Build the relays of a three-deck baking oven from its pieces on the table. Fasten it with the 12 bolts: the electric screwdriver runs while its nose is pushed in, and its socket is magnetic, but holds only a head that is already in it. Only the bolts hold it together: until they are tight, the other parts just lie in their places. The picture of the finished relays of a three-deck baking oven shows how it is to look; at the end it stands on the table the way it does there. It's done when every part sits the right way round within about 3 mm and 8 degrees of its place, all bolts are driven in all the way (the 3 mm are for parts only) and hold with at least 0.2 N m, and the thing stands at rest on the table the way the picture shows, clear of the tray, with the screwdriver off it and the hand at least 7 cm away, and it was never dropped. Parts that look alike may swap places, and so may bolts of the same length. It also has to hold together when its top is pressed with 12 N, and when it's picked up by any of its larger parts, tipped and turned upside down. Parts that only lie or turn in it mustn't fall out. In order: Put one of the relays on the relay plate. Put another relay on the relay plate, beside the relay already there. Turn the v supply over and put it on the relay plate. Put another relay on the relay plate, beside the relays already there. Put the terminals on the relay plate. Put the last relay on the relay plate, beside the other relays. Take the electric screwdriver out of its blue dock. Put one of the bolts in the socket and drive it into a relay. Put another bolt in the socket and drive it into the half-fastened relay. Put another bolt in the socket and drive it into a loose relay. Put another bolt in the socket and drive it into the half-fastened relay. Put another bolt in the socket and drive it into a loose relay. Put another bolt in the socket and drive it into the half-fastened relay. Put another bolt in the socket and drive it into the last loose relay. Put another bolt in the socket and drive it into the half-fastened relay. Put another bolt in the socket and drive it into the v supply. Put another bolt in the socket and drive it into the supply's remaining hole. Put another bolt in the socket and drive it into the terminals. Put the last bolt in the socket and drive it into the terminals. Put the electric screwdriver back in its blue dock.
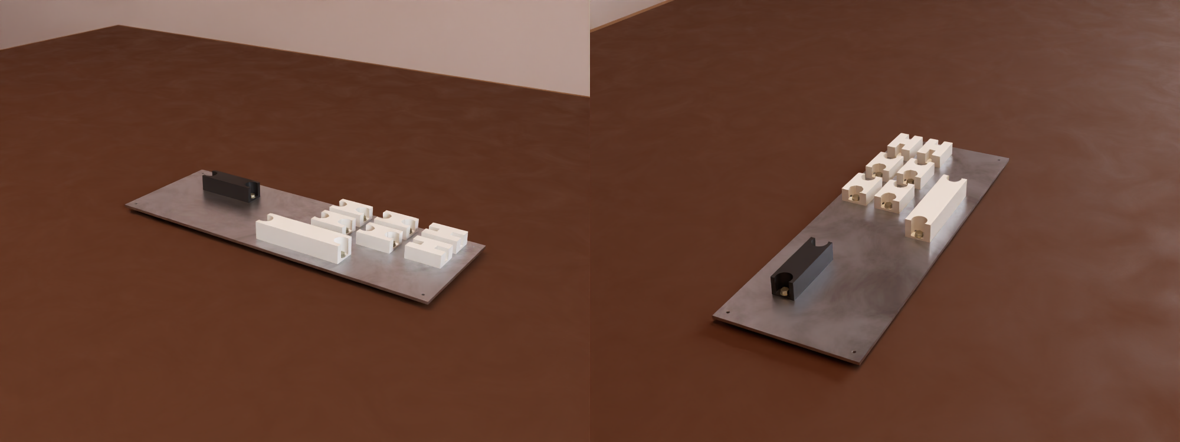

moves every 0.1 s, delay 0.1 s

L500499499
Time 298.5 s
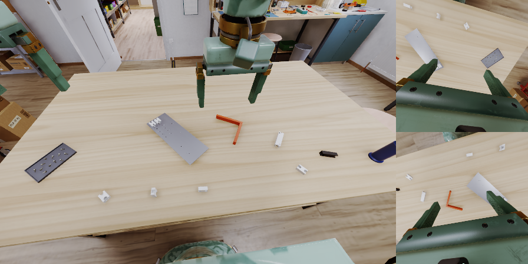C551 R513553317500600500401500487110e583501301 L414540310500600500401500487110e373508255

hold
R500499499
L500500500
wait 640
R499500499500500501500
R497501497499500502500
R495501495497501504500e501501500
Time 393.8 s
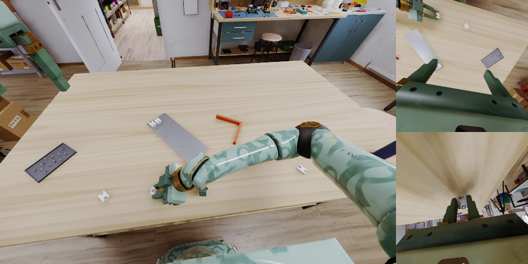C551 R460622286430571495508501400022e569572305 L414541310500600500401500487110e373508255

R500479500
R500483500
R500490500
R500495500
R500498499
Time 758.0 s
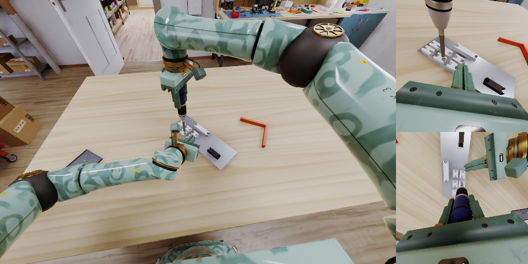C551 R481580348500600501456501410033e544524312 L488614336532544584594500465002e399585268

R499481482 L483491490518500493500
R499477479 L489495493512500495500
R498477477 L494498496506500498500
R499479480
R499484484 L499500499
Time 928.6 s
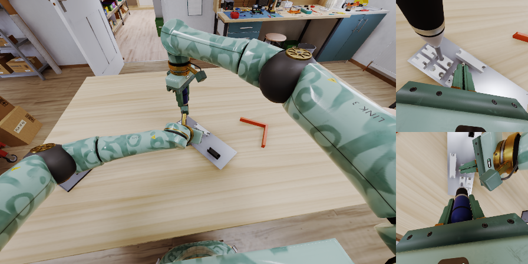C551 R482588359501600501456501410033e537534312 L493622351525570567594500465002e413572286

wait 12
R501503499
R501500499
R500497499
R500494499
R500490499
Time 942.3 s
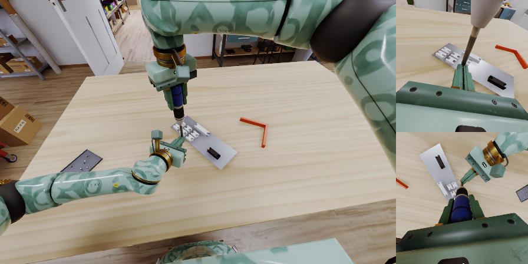C551 R481569333500600501419500442033e550513311 L480610332533540585593500464001e393580267

L500500499
hold
hold
hold
hold
L500500500500500500514
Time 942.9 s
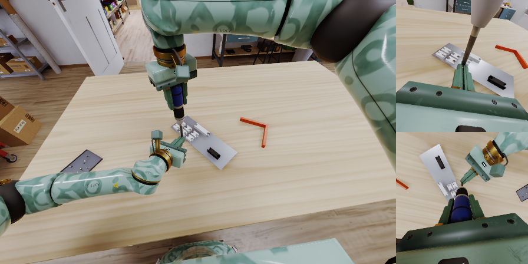C551 R481568333500600500419500442033e550513311 L480610332533540585593500464001e393580267

L500500500500500500512
hold
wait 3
R500498499
R499496499
R500493501
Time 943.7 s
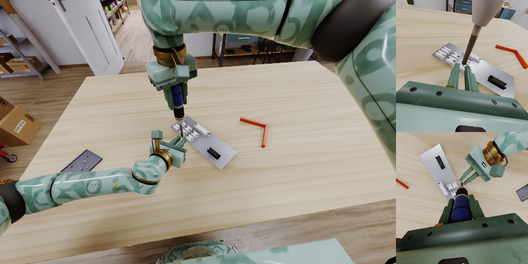C551 R481568333500600501419500442033e550513310 L480610332533540585593499464013e393580267

R503491506
R505491509
R504494509
R502496506
R501498503
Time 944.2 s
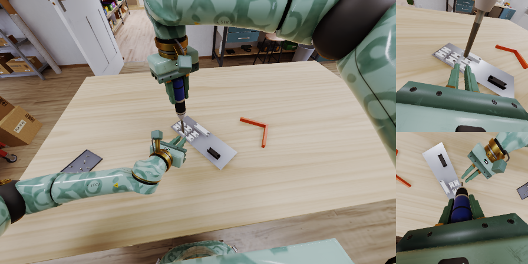C551 R482565336500600500419500442033e550512310 L480610332533540585593499464013e393580267

hold
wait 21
L500500499
L499500498
R500498499 L497498495
R500498499500499500500 L495497491499499501496
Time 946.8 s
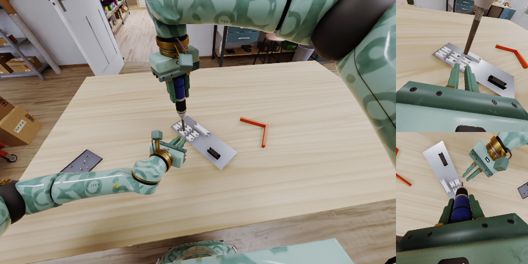C551 R482565337500600501419500442033e550512310 L480610332533540585593499464013e392580267

R501500500500497500500 L487497488496499502500
R503504501500493500500 L479498486494499502500
R506511502500488500500 L469500486491499503500
R508517504500483500500 L462503487487498505500
R511522506500479500500 L455505490483498506500
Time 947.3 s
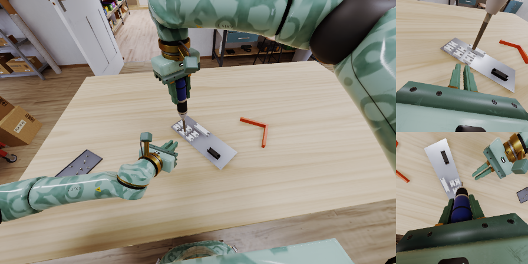C551 R484569338500600501427501431033e552517312 L469610325529551581594500466009e382573261

R512524507500478500500 L450507493482498507500
R510521506500481500500 L445508493480497507500
R507516504500486500500 L444508492480497507500
R504509502500492500500 L444506492480497507500
R502504500500496500500 L443506491479497507500
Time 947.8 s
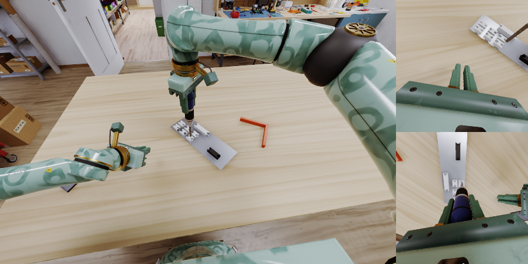C551 R489580341500600500454500411033e556527314 L441614321518578560596500470009e368555252

L445503490479497506500
L444502488479497506500
L444502488479497506500
L445504489479497506500
L445506490480497505500e498489498
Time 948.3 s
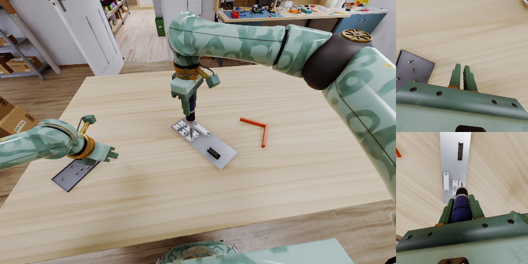C551 R489581341500600500456500410033e556528314 L412616315507596527597500475009e364546245

L447507489482498504500
L452507490486498504500
L459508491490498503500
L469509494494499502500
L478509496
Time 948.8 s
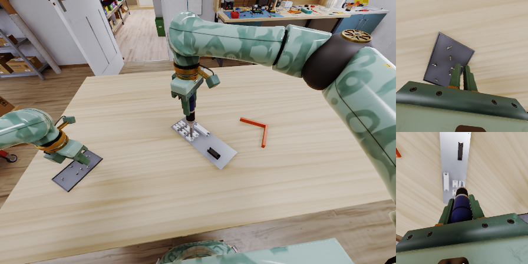C551 R489581341500600500456500410033e556528314 L387620310501600502598499479009e363544244

L488506498499500501500
L494501499
L498500500
hold
hold
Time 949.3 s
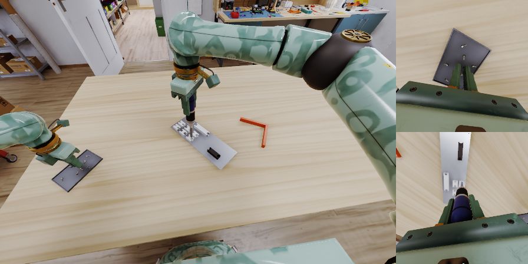C551 R489581341500600500456500410033e556528314 L382623309500600500598500479009e363545243

hold
hold
hold
hold
hold
hold
L500499499
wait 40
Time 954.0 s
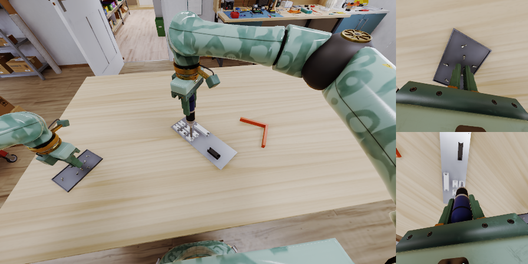C551 R489581341500600500456500410033e556528314 L382623309500600500598500479009e363545243

hold
hold
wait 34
R501500500 L501499500500499500500
R501502500 L501499502500498500500
R501503500 L502501505500495500500
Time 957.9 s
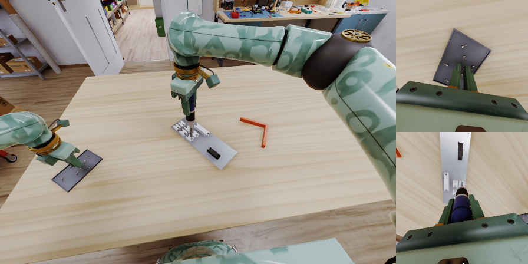C551 R489581341500600500456501410033e556528314 L382623310500600500598500480009e363545244

R501504499 L503504507500492500500
R501504499 L503507506500493500500
R501504499 L502508504500496500500
R501503499 L500507501501498500500
R500501499 L500505499
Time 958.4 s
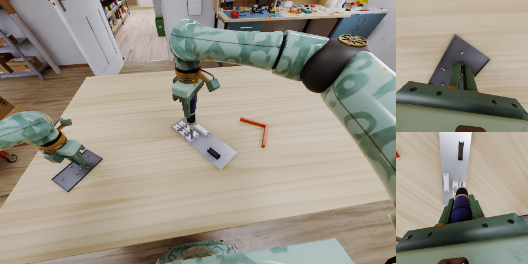C551 R489584341500600500456500410033e557530314 L383626313500600499599500489009e364546247

L500503498
R500499499
hold
L500499499
hold
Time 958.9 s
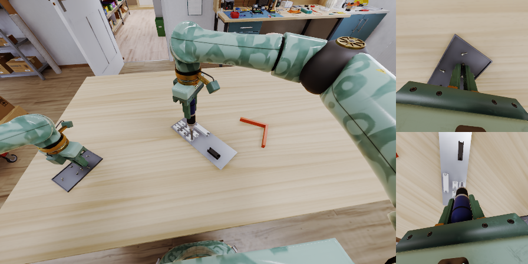C551 R489585341500600500456500410033e557530314 L383627312500600500600500490009e364547247

L500499499500500500491
R499499499
hold
hold
hold
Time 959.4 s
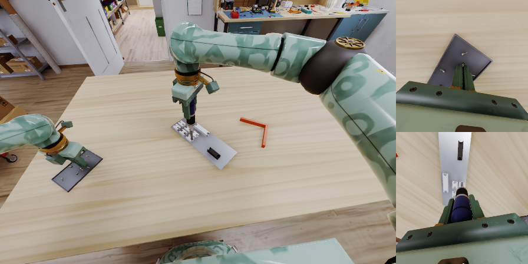C551 R489585341500600500456500410033e556530314 L383627312500600500600500490002e364547247

hold
L500499500
R501499499
L500497500
L500494499
R500499499 L502490499500501500500
L505486500501502500500
L512484501502502500500
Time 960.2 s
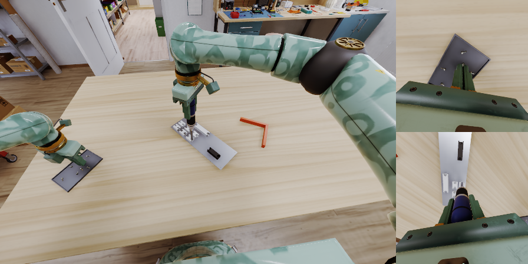C551 R489586341500600500456500410033e557531314 L384624312500600500599500489002e364546246

L521484503504503500500
L532486505506503499500
L542490507508503498500e502497507
L548495507510504498500
L552497507511504498500
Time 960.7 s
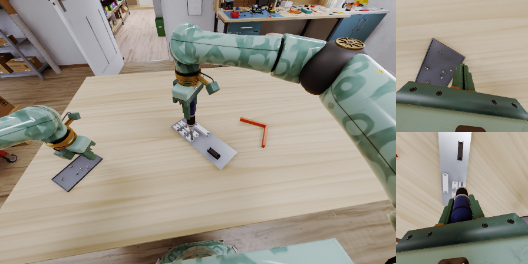C551 R489586341500600500456500410033e557531314 L399618315501599511599500484002e364544247

L553498506511503497500
L552497508510503497500
L551498508510503497500
L553499508511503497500
L553499507511504497500
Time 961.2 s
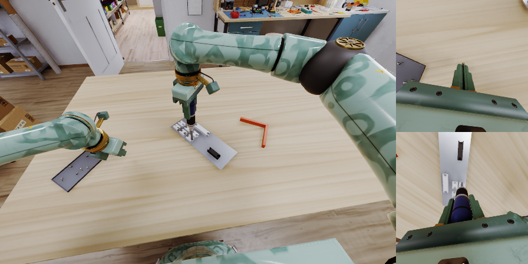C551 R489586341500600500456500410033e557531314 L427617320507595530598500478002e369548256

L552497508511504497500
L551497508511503497500
L552498507511503497500e525513526
L553499507511503497500
L554499509511503496500
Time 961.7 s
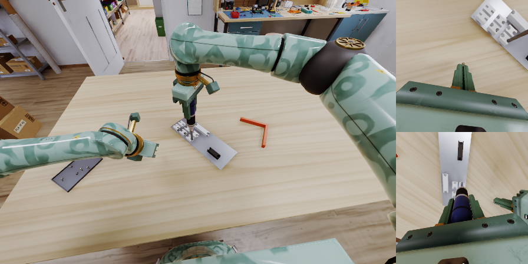C551 R489586341500600500456500410033e557531314 L458616325514586549596500472002e383557273

L553499509510504496500
L552498509510504497500
L551498508510503497500
L549500506509502497500
L545502506508502497500
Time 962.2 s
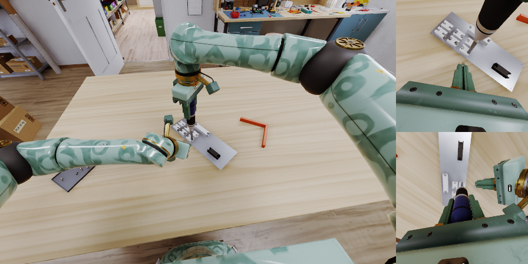C551 R489586341500600500456500410033e557531314 L483616330522576561594500467002e399565282

L541505505505502498500
L534506503503501499500
L526507501
L516506500501501500500
L508503500
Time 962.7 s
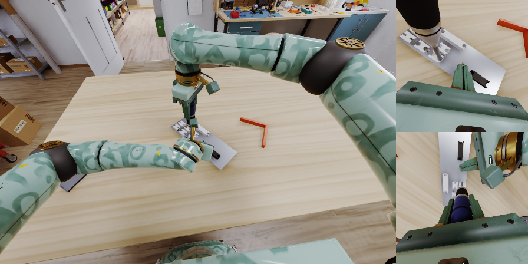C551 R489586341500600500456500410033e557531314 L502619332525571566594500465002e416572287

L502501500
hold
L500500500
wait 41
L500500499
L500501499
